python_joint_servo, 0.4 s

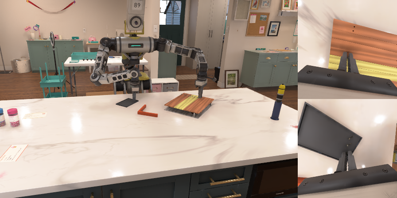R joints 37 20 -61 107 -126 109 163, 315 -49 19, -18 1 -98, -98 4 18, 6. L joints 61 65 -72 86 -101 81 -117, 452 408 59, 0 0 -100, 69 -72 0, 6. Torso joints 387. Base. Camera 1789 -300 559, -91 22 -34, 23 97 2
right.servo_j([0.653, 0.341, -1.070, 1.864, -2.207, 1.908, 2.837])
right.gripper.move(0.006)
left.servo_j([1.064, 1.135, -1.250, 1.493, -1.771, 1.413, -2.040])
left.gripper.move(0.006)
torso.move(0.387)
base.move(0.000, 0.000, 0.000)

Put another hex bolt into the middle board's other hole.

right.servo_j([0.672, 0.378, -1.043, 1.845, -2.183, 1.900, 2.786])
right.gripper.move(0.000)
left.servo_j([1.064, 1.135, -1.249, 1.493, -1.772, 1.410, -2.039])
left.gripper.move(0.000)
